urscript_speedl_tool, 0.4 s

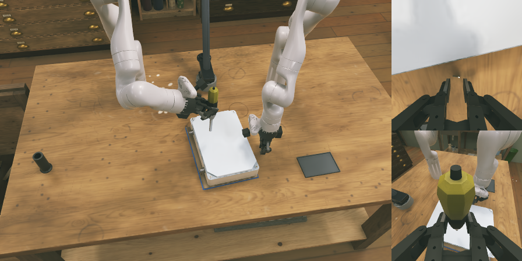R 46 842 760, 71 58 39, 47 1 -88, 32. L 272 1087 758, 0 100 0, -1 0 100, 25. Camera 1131, 0 79 61, 100 0 0

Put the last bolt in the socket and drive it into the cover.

speedl(in_tool([0.000, 0.000, 0.000, 0.00, 0.00, 0.00]), a=5) # right
rq_move(255) # right
speedl(in_tool([0.001, -0.004, 0.038, -0.01, 0.00, 0.04]), a=5) # left
rq_move(180) # left
